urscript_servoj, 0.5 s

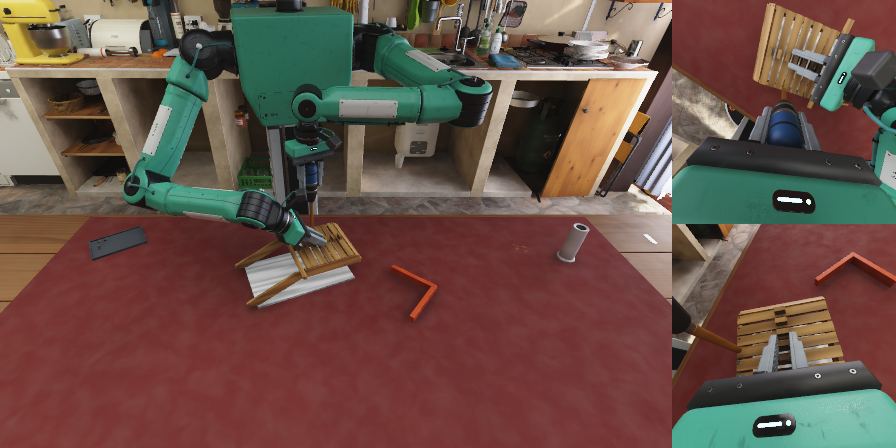R joints 29 32 -50 106 -101 67 -52, 469 -17 99, -11 74 -66, 99 15 0, 17. L joints 83 17 -91 119 -98 91 120, 396 -22 230, 1 -1 -100, 29 -96 1, 36. Torso joints 685. Base. Camera 1194 -165 700, -77 21 -60, 25 97 1
servoj([0.5095, 0.5558, -0.8664, 1.8543, -1.7579, 1.1738, -0.9024]) # right
rq_move(217) # right
servoj([1.4417, 0.2890, -1.5812, 2.0830, -1.7070, 1.5907, 2.0914]) # left
rq_move(172) # left
set_torso([0.685])
set_base([0.000, 0.000, 0.0000])

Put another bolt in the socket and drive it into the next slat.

servoj([0.5078, 0.5536, -0.8722, 1.8468, -1.7667, 1.1745, -0.9004]) # right
rq_move(255) # right
servoj([1.4346, 0.2909, -1.5871, 2.0785, -1.7134, 1.5840, 2.0854]) # left
rq_move(255) # left
set_torso([0.684])
set_base([0.000, 0.000, 0.0004])
